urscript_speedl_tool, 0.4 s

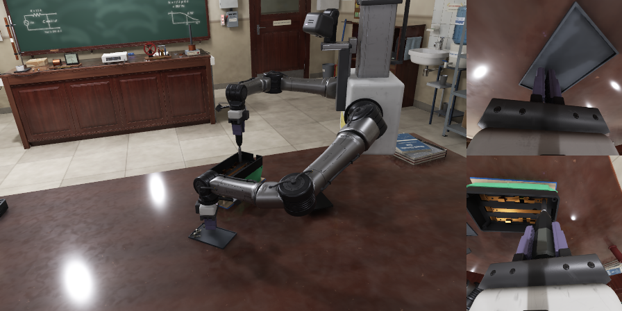R -7 543 1484, 0 100 0, 39 0 92, 29. L -125 751 1072, -1 100 -1, -11 -1 -99, 4. Base. Camera 779, -2 41 91, 100 6 0

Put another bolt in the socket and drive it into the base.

speedl(in_tool([-0.001, -0.002, -0.100, 0.00, 0.00, 0.00]), a=5) # right
rq_move(254) # right
speedl(in_tool([0.029, -0.043, -0.080, 0.09, -0.30, 0.10]), a=5) # left
rq_move(237) # left
set_base([0.000, 0.000, 0.000])
